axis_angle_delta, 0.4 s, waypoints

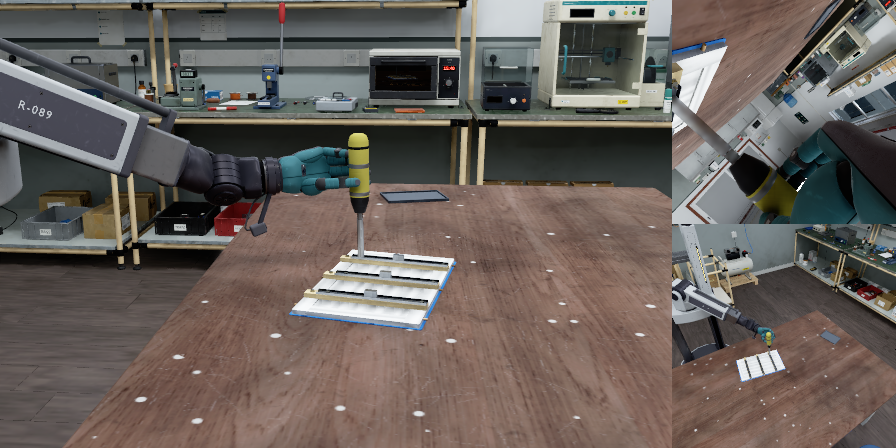R 615 396 912, 95 -32 8, 32 95 -5, 27, tips 15 22 122, 22 64 123, 4 64 123, -12 64 119, -27 59 108. Base. Camera 715 -830 1165, -11 96 -26, 99 11 0

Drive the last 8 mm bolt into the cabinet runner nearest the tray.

position: 0.0 0.0 -0.2; rotation: 0.45 0.89 -0.02 0.3; gripper: 1.2; thumb: 0.7 4.2 -2.0; index: -0.2 -2.4 -0.8; middle: 0.1 -1.1 -0.4; ring: 0.1 -0.4 -0.1; little: 0.0 0.0 0.0
base: 0.0 0.0 0.0
